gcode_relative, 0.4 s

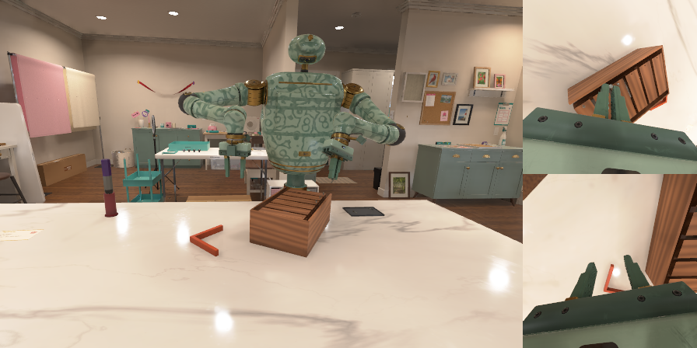R 379 -331 187, 0 0 -100, 34 94 0, 48. L 473 18 203, 37 -26 -89, 29 -88 37, 6. Base. Camera 1358 -336 417, -97 11 -23, 10 99 2

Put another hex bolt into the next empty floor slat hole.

T2 G91 G1 X40.2 Y-62.2 Z-31.3 A17.4 B-6.4 C-12.5 S0.2
